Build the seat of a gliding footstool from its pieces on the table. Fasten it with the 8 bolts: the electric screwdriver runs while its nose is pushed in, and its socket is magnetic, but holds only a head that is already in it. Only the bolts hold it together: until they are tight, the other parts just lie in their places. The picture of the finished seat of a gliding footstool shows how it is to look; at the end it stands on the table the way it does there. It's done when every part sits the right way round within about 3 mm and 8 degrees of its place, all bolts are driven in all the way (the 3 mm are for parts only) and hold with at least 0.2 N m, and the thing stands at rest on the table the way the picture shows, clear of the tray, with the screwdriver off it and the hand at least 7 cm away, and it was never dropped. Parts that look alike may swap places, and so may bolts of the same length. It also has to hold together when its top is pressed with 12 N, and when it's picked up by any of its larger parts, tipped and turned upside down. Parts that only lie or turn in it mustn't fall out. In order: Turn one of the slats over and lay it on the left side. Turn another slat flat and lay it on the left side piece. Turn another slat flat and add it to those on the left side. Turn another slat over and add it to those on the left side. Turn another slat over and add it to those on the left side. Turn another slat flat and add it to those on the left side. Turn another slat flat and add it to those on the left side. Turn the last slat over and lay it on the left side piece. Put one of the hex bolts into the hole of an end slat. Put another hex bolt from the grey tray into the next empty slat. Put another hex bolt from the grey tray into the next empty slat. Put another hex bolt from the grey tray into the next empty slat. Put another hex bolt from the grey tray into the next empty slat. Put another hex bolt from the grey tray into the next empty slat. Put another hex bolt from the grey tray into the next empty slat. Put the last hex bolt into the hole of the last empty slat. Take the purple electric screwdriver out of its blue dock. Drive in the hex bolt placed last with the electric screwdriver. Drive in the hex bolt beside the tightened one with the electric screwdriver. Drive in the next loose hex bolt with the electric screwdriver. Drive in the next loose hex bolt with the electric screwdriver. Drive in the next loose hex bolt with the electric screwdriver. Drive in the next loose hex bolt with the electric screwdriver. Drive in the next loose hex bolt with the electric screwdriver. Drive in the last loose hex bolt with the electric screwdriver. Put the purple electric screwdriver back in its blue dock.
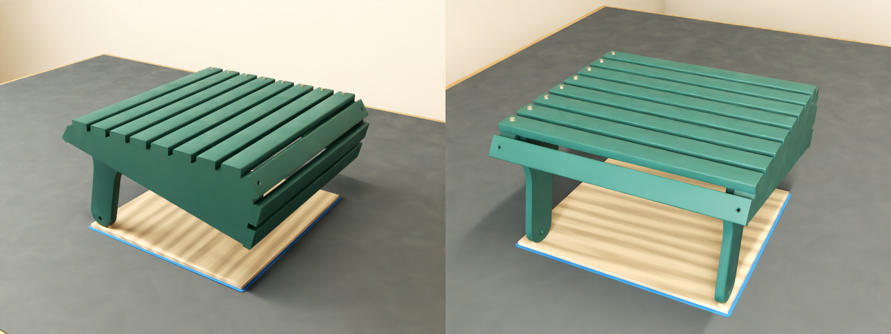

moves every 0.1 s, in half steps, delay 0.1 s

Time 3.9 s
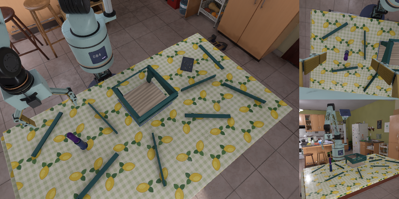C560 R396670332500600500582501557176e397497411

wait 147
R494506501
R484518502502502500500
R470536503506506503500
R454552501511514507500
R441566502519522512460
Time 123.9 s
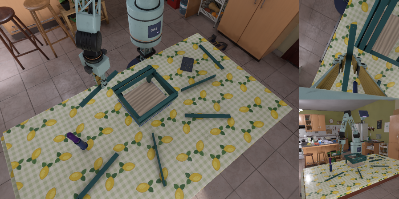C560 R437700398488599507579513440025e467520458

R603500519506516501500
R603500519506516501500
R602500521504516500500
R602502521504516500500
R600502523506516501500
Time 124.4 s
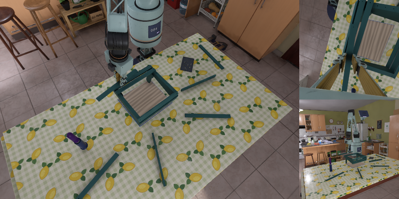C560 R464700403486598512568518429025e485517457

R601504519506514501500
R598506520506512499500
R590510520504508498500
R571520515502506498500
R547528509
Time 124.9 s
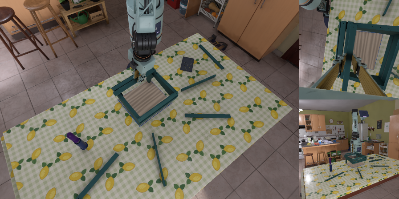C560 R489702409485597516561522424025e501518455

R522532504
R506528501
R500516500
hold
hold
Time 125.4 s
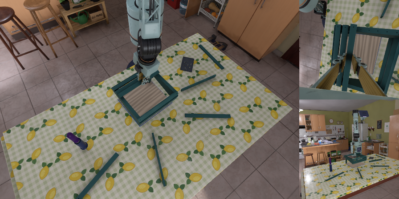C560 R492708409486598517561522424025e502522452

hold
hold
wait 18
R500506500
R500514500
R502516500
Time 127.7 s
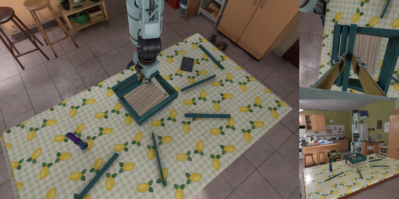C560 R492709409486598517561522424025e503523451

R502512500
R500508500498500500500
R498504502
R496502504
R496502504
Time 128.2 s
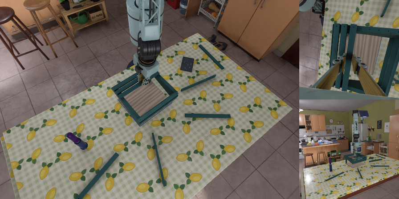C560 R491711410487598516561521423025e502523450

R498502504
R498502502
R498502502
hold
hold
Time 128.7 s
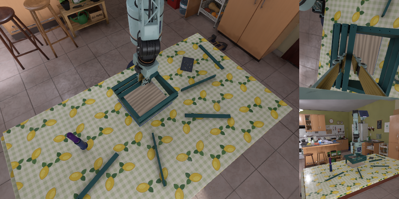C560 R491711410487598516561521423025e502523450

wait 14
R498502502502500500515
R498502502502500500512
hold
hold
R500498498
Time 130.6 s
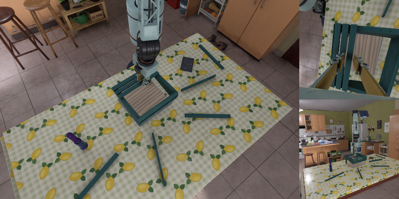C560 R491711410487598517561521424038e502523450

R500490500
R500482502
R500486502
hold
hold
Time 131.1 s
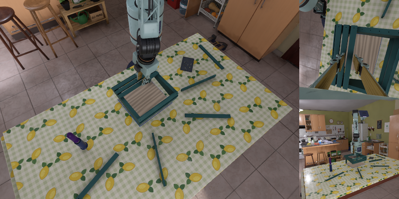C560 R491709410487598517561521424038e502522451

hold
hold
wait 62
R502490500
R504474500
R521466512
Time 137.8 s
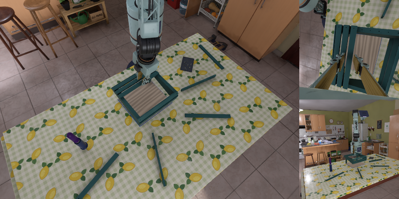C560 R491706410487598517561521424038e502520453

R545466529500498498500
R568476543502494496500
R581486551505488494510
R587498553507484491500
R589502556509480487500
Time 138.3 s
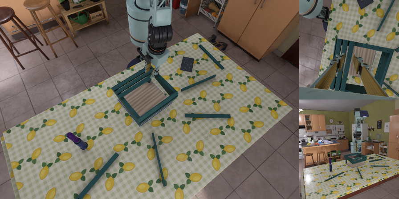C560 R509701422488598517568520429047e513513461

R586500557512476483500
R588502558512474483500
R588502560514474483500
R586502559516474484500
R586502557516476482500
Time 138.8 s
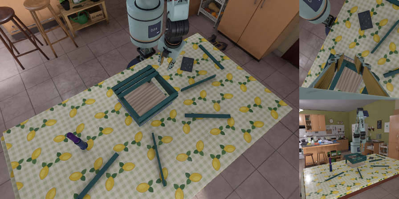C560 R533701437494597524585518450048e526512465

R588504558516476484500
R590506560518476484500
R590506558518476486500
R590504558518476486500
R590502558518476486500
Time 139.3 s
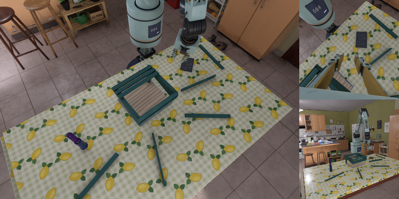C560 R557702453497593536595514474048e542515467

R591504556517476488500
R591504556519476488500
R592504558519478490500
R591506556519478490500
R590508558521478492500
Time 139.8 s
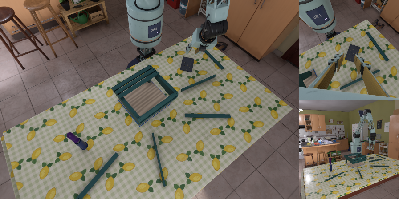C560 R581703469492587548600510499048e562522469

R591508554521478492500
R591512554519478494500
R591514556519478494500
R591522554521480496500
R589528550521480496500
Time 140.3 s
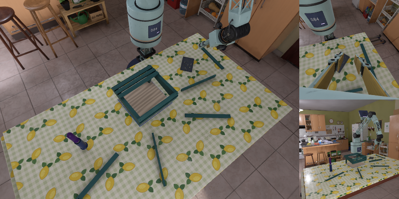C560 R606706483481579559597506522048e586534473

R587534549519480496500
R585540551518480498500
R577556548518482500500
R566572541516482500500
R555582534514486499500
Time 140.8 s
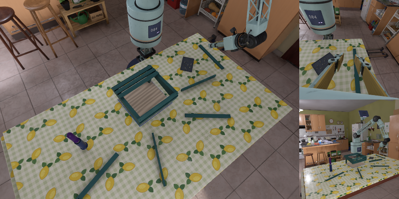C560 R627719496467569565590503543048e611557478

R547588527510490499500
R538584520508494499500
R528568517
R517552510
R509540507498502496500
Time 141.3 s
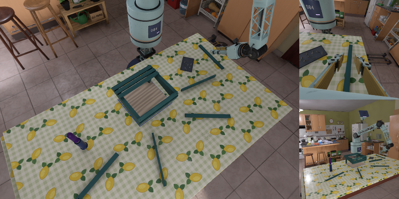C560 R636738501462564567587501549048e624580478

R504526502
R502510500
R500502500
hold
hold
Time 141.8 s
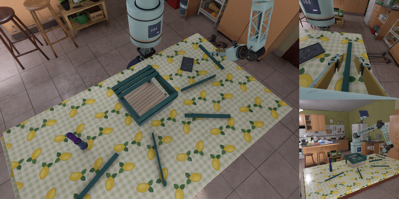C560 R637742502463564567588500548048e625582477

hold
hold
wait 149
R500504500
R498518502
R498532502
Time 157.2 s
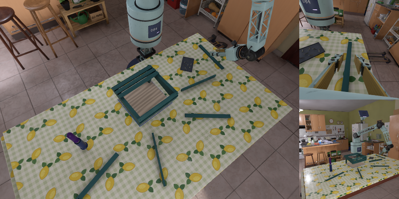C560 R637743502463565567588500548048e625582477

R498542502
R498542502500498500500
R498532500
R500522500
R500510500
